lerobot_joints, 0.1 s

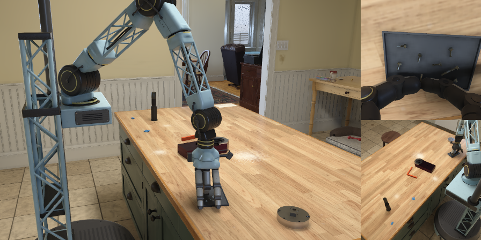R joints 46 47 -7 109 11 25 44, 449 -487 776, -1 0 -100, -26 -97 0, 0, tips 0 -13 158, 30 113 166, 0 10 160, -30 113 166. Torso joints 505. Camera -14 -1526 1362, 32 91 -26, 94 -33 0
{"j1.pos": 45.8, "j2.pos": 47.1, "j3.pos": -6.9, "j4.pos": 108.5, "j5.pos": 11.5, "j6.pos": 25.2, "j7.pos": 44.1, "grip.pos": 0, "thumb_x.pos": 0.0, "thumb_y.pos": -12.5, "thumb_z.pos": 158.0, "index_x.pos": 30.3, "index_y.pos": 113.1, "index_z.pos": 165.9, "middle_x.pos": 0.0, "middle_y.pos": 10.2, "middle_z.pos": 160.3, "ring_x.pos": -30.3, "ring_y.pos": 113.3, "ring_z.pos": 166.0, "t1.pos": 505.2}

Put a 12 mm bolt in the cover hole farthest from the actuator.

{"j1.pos": 45.8, "j2.pos": 47.0, "j3.pos": -7.0, "j4.pos": 108.4, "j5.pos": 11.5, "j6.pos": 25.5, "j7.pos": 44.2, "grip.pos": 0, "thumb_x.pos": 0.0, "thumb_y.pos": -11.4, "thumb_z.pos": 157.4, "index_x.pos": 30.3, "index_y.pos": 114.1, "index_z.pos": 165.6, "middle_x.pos": 0.0, "middle_y.pos": 7.9, "middle_z.pos": 159.0, "ring_x.pos": -30.3, "ring_y.pos": 113.7, "ring_z.pos": 165.9, "t1.pos": 505.2}
